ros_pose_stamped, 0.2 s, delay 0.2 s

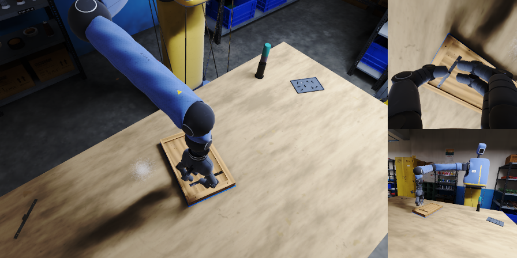R 796 -624 88, 0 0 -100, -96 -29 0, 17, tips 0 -21 159, 15 18 160, -15 19 160. Base. Camera 1111 -893 954, -47 37 -80, 62 79 1
pose: {position: {x: 0.7955, y: -0.6238, z: 0.0877}, orientation: {x: -0.802, y: 0.598, z: 0.000, w: 0.002}}
gripper: {position: 0.0170}
thumb: {thumb_x: 0.0000, thumb_y: -0.0208, thumb_z: 0.1589}
index: {index_x: 0.0152, index_y: 0.0184, index_z: 0.1599}
middle: {middle_x: -0.0152, middle_y: 0.0189, middle_z: 0.1605}
base: {forward: 0.0000, left: 0.0000, turn_left: 0.000}

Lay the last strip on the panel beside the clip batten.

pose: {position: {x: 0.7958, y: -0.6237, z: 0.0877}, orientation: {x: -0.802, y: 0.598, z: 0.000, w: 0.002}}
gripper: {position: 0.0169}
thumb: {thumb_x: 0.0000, thumb_y: -0.0207, thumb_z: 0.1589}
index: {index_x: 0.0152, index_y: 0.0187, index_z: 0.1601}
middle: {middle_x: -0.0152, middle_y: 0.0191, middle_z: 0.1604}
base: {forward: 0.0009, left: -0.0650, turn_left: -0.001}
